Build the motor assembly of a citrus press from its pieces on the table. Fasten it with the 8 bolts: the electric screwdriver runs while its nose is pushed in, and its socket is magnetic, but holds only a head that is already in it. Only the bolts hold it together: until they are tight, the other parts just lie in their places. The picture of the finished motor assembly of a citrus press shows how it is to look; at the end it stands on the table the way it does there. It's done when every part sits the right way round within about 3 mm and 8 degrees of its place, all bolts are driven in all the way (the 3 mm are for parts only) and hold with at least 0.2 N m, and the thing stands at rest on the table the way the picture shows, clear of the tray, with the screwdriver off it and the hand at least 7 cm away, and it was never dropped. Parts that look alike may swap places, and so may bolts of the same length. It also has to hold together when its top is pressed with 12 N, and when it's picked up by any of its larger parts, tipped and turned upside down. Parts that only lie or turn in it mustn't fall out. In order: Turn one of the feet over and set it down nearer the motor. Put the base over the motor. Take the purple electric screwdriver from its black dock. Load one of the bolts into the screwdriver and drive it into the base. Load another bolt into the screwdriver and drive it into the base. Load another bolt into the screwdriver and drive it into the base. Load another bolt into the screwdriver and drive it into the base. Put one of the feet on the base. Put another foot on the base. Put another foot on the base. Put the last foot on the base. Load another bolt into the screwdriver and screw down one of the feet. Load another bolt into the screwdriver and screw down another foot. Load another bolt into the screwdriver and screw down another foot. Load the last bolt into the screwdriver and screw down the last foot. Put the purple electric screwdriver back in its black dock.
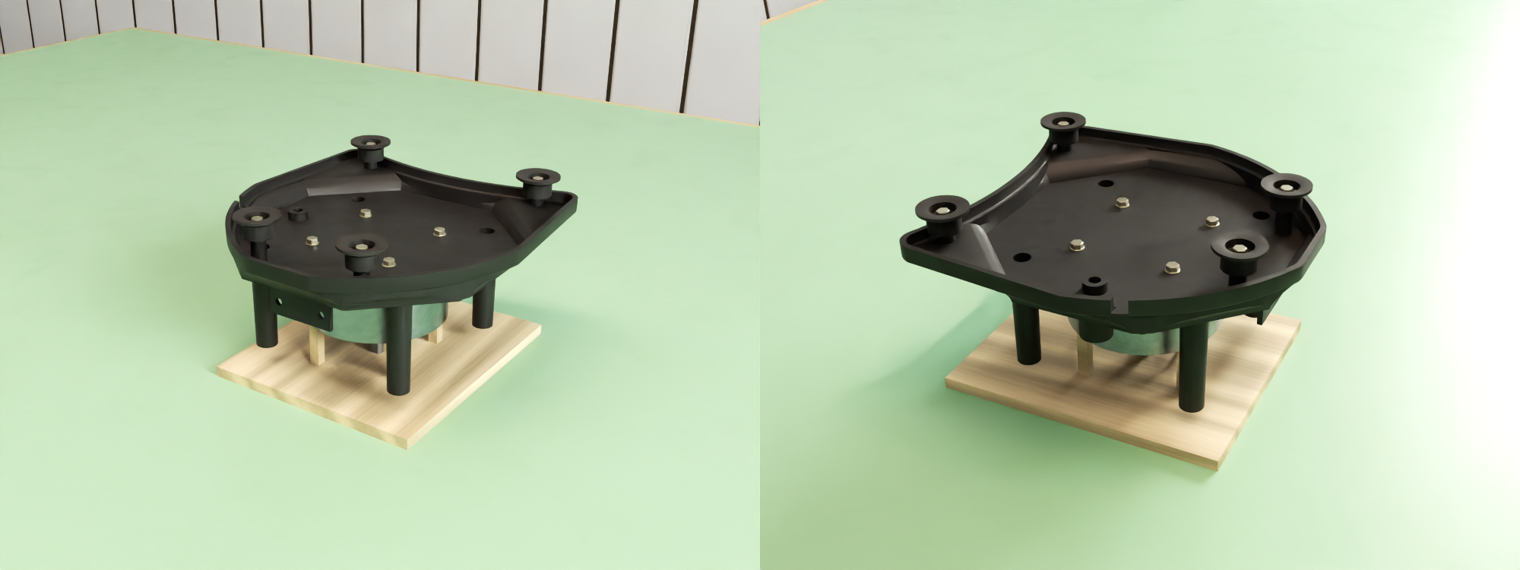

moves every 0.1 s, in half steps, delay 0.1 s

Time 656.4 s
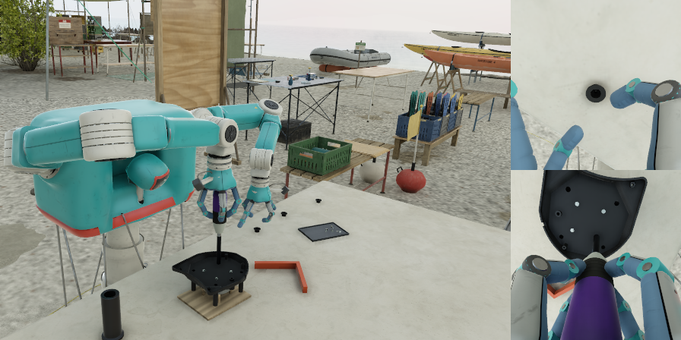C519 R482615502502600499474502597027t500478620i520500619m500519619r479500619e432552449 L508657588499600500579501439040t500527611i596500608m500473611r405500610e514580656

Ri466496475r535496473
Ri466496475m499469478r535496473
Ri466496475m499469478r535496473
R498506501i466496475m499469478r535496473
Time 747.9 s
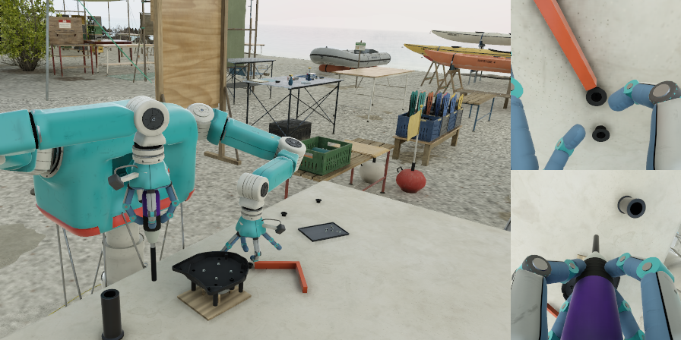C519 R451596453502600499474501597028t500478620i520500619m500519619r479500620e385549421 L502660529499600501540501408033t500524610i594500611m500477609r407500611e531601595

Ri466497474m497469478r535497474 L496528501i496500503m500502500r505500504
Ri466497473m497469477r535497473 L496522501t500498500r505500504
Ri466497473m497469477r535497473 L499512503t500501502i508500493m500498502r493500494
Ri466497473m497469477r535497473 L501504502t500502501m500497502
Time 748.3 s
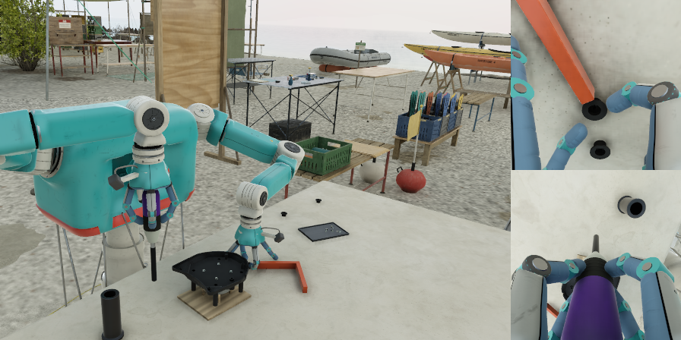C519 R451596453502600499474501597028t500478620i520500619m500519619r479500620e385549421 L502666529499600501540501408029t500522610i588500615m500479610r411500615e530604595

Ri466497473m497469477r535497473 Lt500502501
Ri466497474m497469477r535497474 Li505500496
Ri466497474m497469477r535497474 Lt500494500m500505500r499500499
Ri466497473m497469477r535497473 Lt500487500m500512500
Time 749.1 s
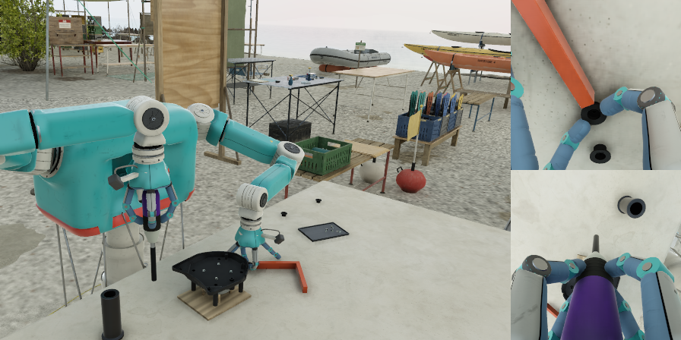C519 R451596453502600499474501597028t500478620i520500619m500519619r479500620e385549421 L502666529499600501540501408020t500516612i596500609m500483612r404500609e530604595

Ri466497474m497469478r535497474 Lt500496498i495500504m500505497r505500504
Ri466497473m497469477r535497473 Li495500504m500504499r505500504
Ri466497473m497469477r535497473 Li495500504r505500504
Ri466497473m497469477r535497473 Lt500497499i495500503r506500504
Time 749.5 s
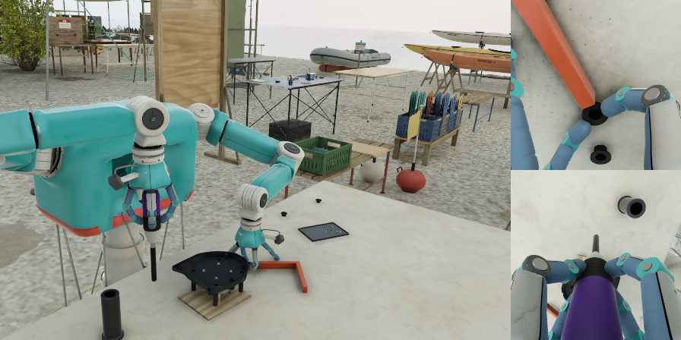C519 R451596453502600499474501597028t500478620i520500619m500519619r479500620e385549421 L502666529499600501540501408018t500515610i589500615m500484611r411500614e530604595

Ri466497473m497469477r535497473 Li497500502m500505497
Ri466497473m497469477r535497473 Li498500501
Ri466497474m497469477r535497474 Li497500502r503500502
Ri466497474m497469477r535497474 Lm500505498
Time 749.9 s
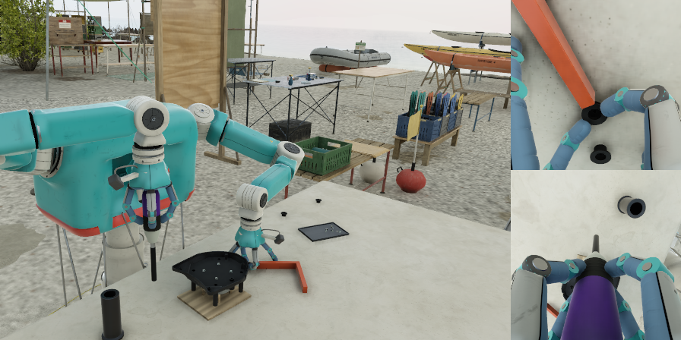C519 R451596453502600499474501597028t500478620i520500619m500519619r479500620e385549421 L502666529499600501540501408018t500515611i586500617m500484611r415500617e530604595

Ri466497473m497469477r535497473
Ri466497473m497469477r535497473
Ri466497473m497469477r535497473
Ri466497473m497469477r535497473
Ri466497473m497469477r535497473
Ri466497474m497469478r535497474
Ri466497474m497469478r535497474
Ri466497473m497469477r535497473
Ri466497473m497469477r535497473
Ri466497473m497469477r535497473
Ri466497473m497469477r535497473
Ri466497473m497469477r535497473
Ri466497474m497469477r535497474
Ri466497474m497469477r535497474
Ri466497473m497469477r535497473
Ri466497473m497469477r535497473
Ri466497473m497469477r535497473
Ri466497473m497469477r535497473
Ri466497473m497469477r535497473
Ri466497474m497469478r535497474
Ri466497474m497469478r535497474
Ri466497473m497469477r535497473
Ri466497473m497469477r535497473
Ri466497473m497469477r535497473
Ri466497473m497469477r535497473
Ri466497474m497469477r535497474
Ri466497474m497469477r535497474
Ri466497473m497469477r535497473
Ri466497473m497469477r535497473
Ri466497473m497469477r535497473
Ri466497473m497469477r535497473
Ri466497473m497469477r535497473
Ri466497474m497469478r535497474
Ri466497474m497469478r535497474
Ri466497473m497469477r535497473
Ri466497473m497469477r535497473
Ri466497473m497469477r535497473
Ri466497473m497469477r535497473
Ri466497474m497469477r535497474
Ri466497474m497469477r535497474
Ri466497473m497469477r535497473
Ri466497473m497469477r535497473
Ri466497473m497469477r535497473
Ri466497473m497469477r535497473
Ri466497473m497469477r535497473 L499488503
Ri466497473m497469477r535497473 L501474502
Ri466497474m497469478r535497474 L499448498
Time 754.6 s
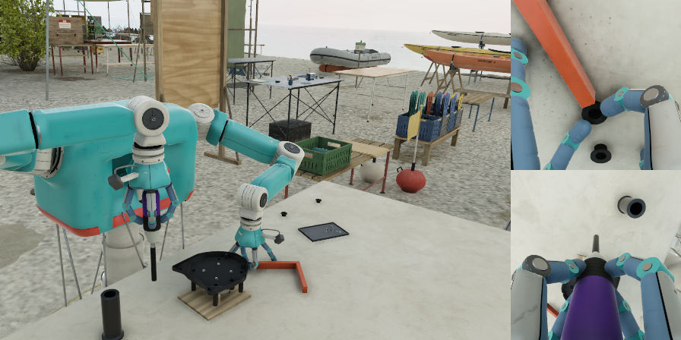C519 R451596453502600499474501597028t500478620i520500619m500519619r479500620e385549421 L502665529499600501540501408018t500515611i583500618m500484611r417500618e530603595

Ri466497474m497469478r535497474 L498424492
Ri466497473m497469477r535497473 L496408489
Ri466497473m497469477r535497473 L496400487
Ri466497473m497469477r535497473 L490404474500502500500
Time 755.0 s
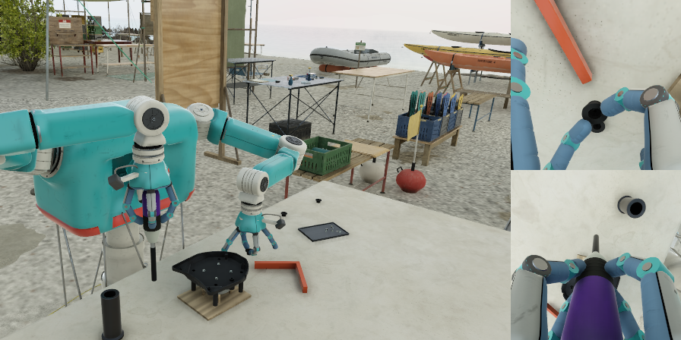C519 R451596453502600499474501597028t500478620i520500619m500519619r479500620e385549421 L502646527499600500540501408018t500515611i583500618m500484611r417500618e532594592

Ri466497473m497469477r535497473 L481416458
Ri466497474m497469477r535497474 L472444437
Ri466497474m497469477r535497474 L467472420
Ri466497473m497469477r535497473 L462490413500502500500
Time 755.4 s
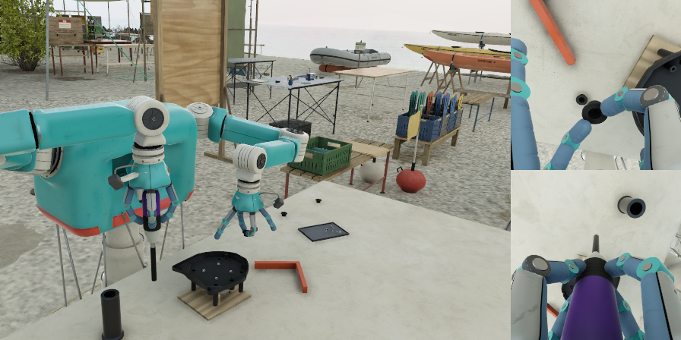C519 R451596453502600499474501597028t500478620i520500619m500519619r479500620e385549421 L497635516499600501539501408018t500515611i583500618m500485611r417500618e530589578

Ri466497473m497469477r535497473 L462496411
Ri466497473m497469477r535497473 L460496412
Ri466497473m497469477r535497473 L457496411
Ri466497473m497469477r535497473 L459498408
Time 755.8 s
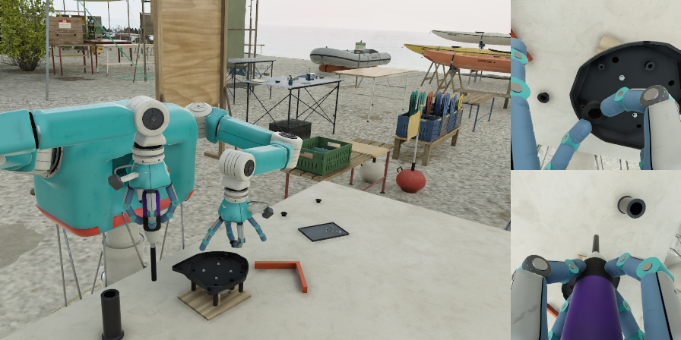C519 R451596453502600499474501597028t500478620i520500619m500519619r479500620e385549421 L489634497499600501538501408018t500515611i583500618m500485611r417500618e521587558

Ri466497473m497469477r535497473 L463498407497502499500
Ri466497473m497469477r535497473 L466506410
Ri466497473m497469477r535497473 L466518416
Ri466497473m497469477r535497473 L472522437
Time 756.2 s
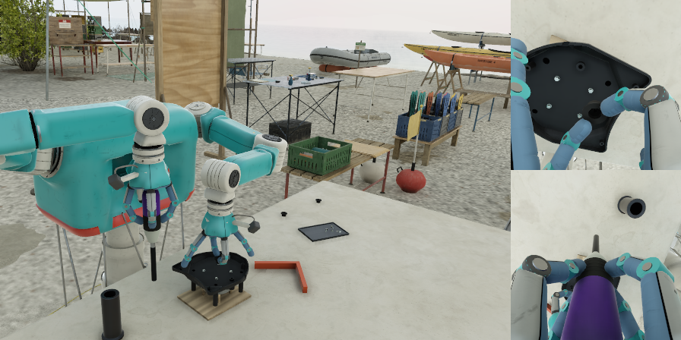C519 R451596453502600499474501597028t500478620i520500619m500519619r479500620e385549421 L481636477499600501537501407017t500515611i583500618m500485611r417500618e506586542

Ri466497474m497469478r535497474 L484518461
Ri466497474m497469478r535497474 L493510483
Ri466497473m497469477r535497473 L496502495
Ri466497473m497469477r535497473
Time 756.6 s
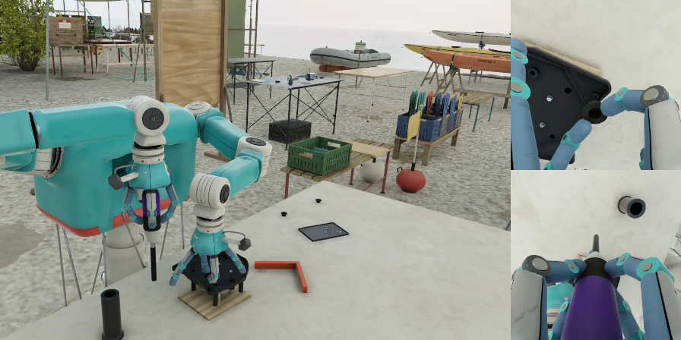C519 R451596453502600499474501597028t500478620i520500619m500519619r479500620e385549421 L478640469500600500537500407017t500515611i583500618m500485611r417500618e501586538

Ri466497473m497469477r535497473
Ri466497473m497469477r535497473
Ri466497473m497469477r535497473
Ri466497474m497469477r535497474
Ri466497474m497469477r535497474
Ri466497473m497469477r535497473
Ri466497473m497469477r535497473
Ri466497473m497469477r535497473
Ri466497473m497469477r535497473
Ri466497473m497469477r535497473
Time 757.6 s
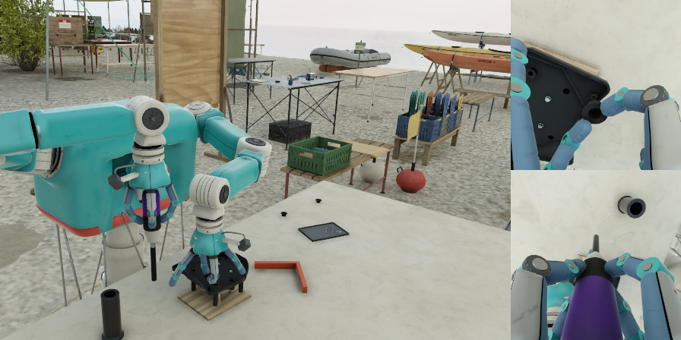C519 R451596453502600499474501597028t500478620i520500619m500519619r479500620e385549421 L478639469500600500537500407017t500515611i583500618m500485611r417500618e501586538

Ri466497473m497469477r535497473
Ri466497473m497469477r535497473
Ri466497474m497469478r535497474
Ri466497474m497469478r535497474
Ri466497473m497469477r535497473
Ri466497473m497469477r535497473
Ri466497473m497469477r535497473
Ri466497473m497469477r535497473
Ri466497473m497469477r535497474
Ri466497473m497469477r535497474
Ri466497473m497469477r535497473
Ri466497473m497469477r535497473
Ri466497473m497469477r535497473
Ri466497473m497469477r535497473
Ri466497473m497469477r535497474
Ri466497473m497469477r535497474
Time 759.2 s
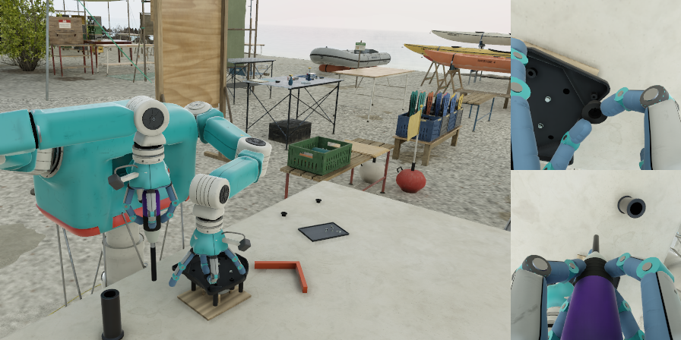C519 R451596453502600499474501597028t500478620i520500619m500519619r479500620e385549421 L478639469500600500537500407017t500515611i583500618m500485611r417500618e501586538

Ri466497473m497469477r535497473
Ri466497473m497469477r535497473
Ri466497473m497469477r535497473
Ri466497473m497469477r535497473 L499498503
Ri466497473m497469477r535497474 L501502502m500504498
Ri466497473m497469477r535497474 L501506502
Ri466497473m497469477r535497473 L499510503
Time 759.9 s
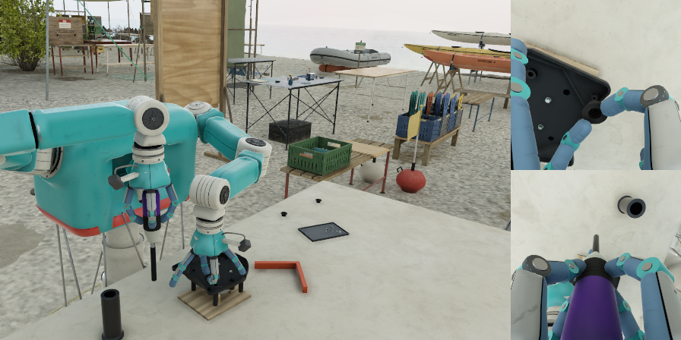C519 R451596453502600499474501597028t500478620i520500619m500519619r479500620e385549421 L479640469500600500538500407017t500515611i583500618m500485611r417500618e501587539

Ri466497473m497469477r535497473 L499512503
Ri466497473m497469477r535497473 L499512503
Ri466497473m497469477r535497473 L500510500
Ri466497473m497469477r535497474 L498506501
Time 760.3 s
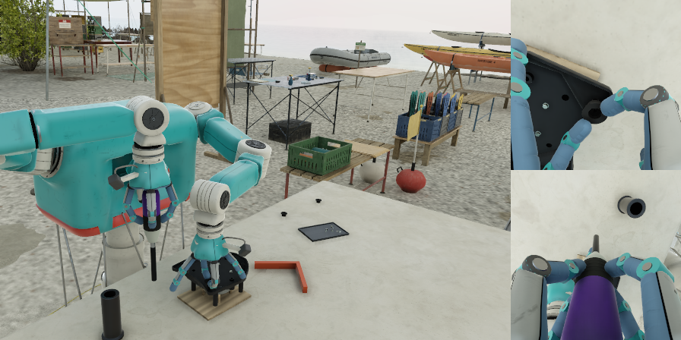C519 R451596453502600499474501597028t500478620i520500619m500519619r479500620e385549421 L479644469500600500538500407017t500515611i583500618m500485611r417500618e501588539

Ri466497473m497469477r535497474 L498502501
Ri466497473m497469477r535497473
Ri466497473m497469477r535497473
Ri466497473m497469477r535497473
Ri466497473m497469477r535497473
Ri466497473m497469477r535497474
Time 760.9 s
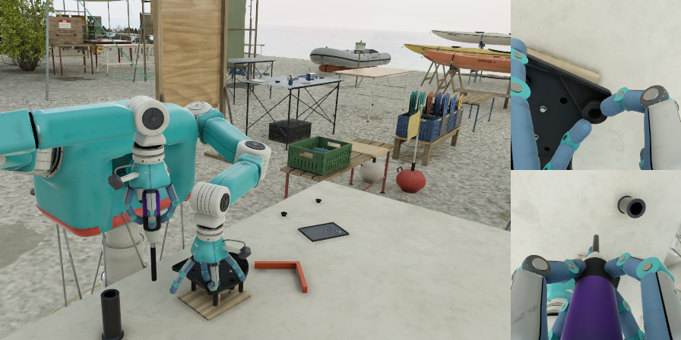C519 R451596453502600499474501597028t500478620i520500619m500519619r479500620e385549421 L479644469500600500537500407017t500515611i583500618m500485611r417500618e500589539

Ri466497473m497469477r535497474
Ri466497473m497469477r535497473
Ri466497473m497469477r535497473
Ri466497473m497469477r535497473 Lt500498499m500503499
Ri466497473m497469477r535497474 Lt500499500m500501500
Ri466497473m497469477r535497474 Lt500501500m500499500
Ri466497473m497469477r535497473 Lt500502500m500498500
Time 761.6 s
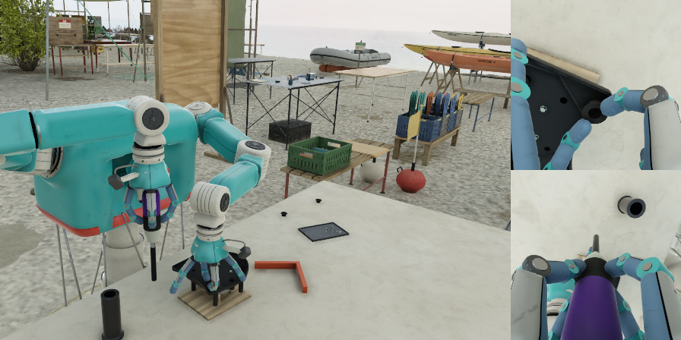C519 R451596453502600499474501597028t500478620i520500619m500519619r479500620e385549421 L479644469500600500537500407018t500515611i583500618m500484611r417500618e500589539

Ri466497473m497469477r535497473
Ri466497473m497469477r535497473
Ri466497473m497469477r535497473 Lt500501500
Ri466497473m497469477r535497474
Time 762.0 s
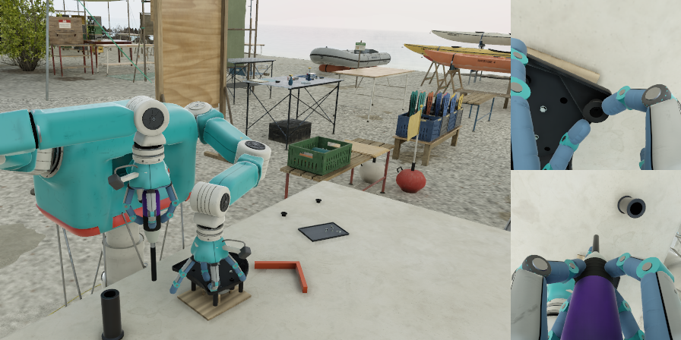C519 R451596453502600499474501597028t500478620i520500619m500519619r479500620e385549421 L479644469500600500537500407022t500518611i583500618m500483611r417500618e500589539

Ri466497473m497469477r535497474
Ri466497473m497469477r535497473
Ri466497473m497469477r535497473
Ri466497473m497469477r535497473
Ri466497473m497469477r535497473
Ri466497473m497469477r535497474
Ri466497473m497469477r535497474
Ri466497473m497469477r535497473
Ri466497473m497469477r535497473 L499498503
Ri466497473m497469477r535497473 L499500503
Ri466497473m497469477r535497474
